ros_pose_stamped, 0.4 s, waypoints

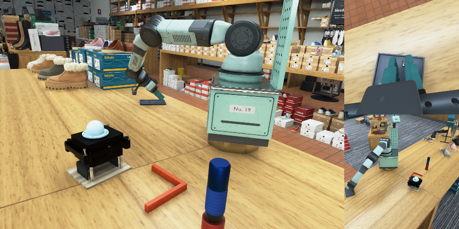R 388 -436 38, -57 -41 -71, -59 81 0, 15. Camera 81 870 389, 17 -93 -32, -98 -19 4
pose: {position: {x: 0.3884, y: -0.4364, z: 0.0379}, orientation: {x: 0.285, y: -0.880, z: 0.116, w: 0.361}}
gripper: {position: 0.0153}

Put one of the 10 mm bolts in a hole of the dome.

pose: {position: {x: 0.3849, y: -0.4391, z: 0.0269}, orientation: {x: 0.280, y: -0.863, z: 0.131, w: 0.401}}
